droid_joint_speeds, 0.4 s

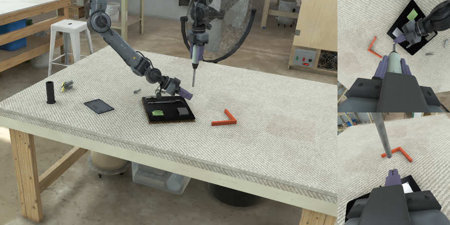R joints 16 20 -74 61 14 7 34, 450 -11 869, 63 62 -46, 70 -71 0, 2. L joints 80 6 -106 80 -72 -6 74, 461 0 1080, 0 1 -100, -100 0 0, 35. Torso joints 681. Base. Camera 1672 -1291 1663, -65 61 -45, 66 75 6

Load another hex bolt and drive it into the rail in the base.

[-0.34, -0.14, 0.22, 0.37, 0.63, -0.60, -0.16, 1.00, 0.00, 0.00, 0.00, -0.01, 0.00, 0.00, 0.00, 1.00, 0.000, 0.000, 0.000, 0.000]
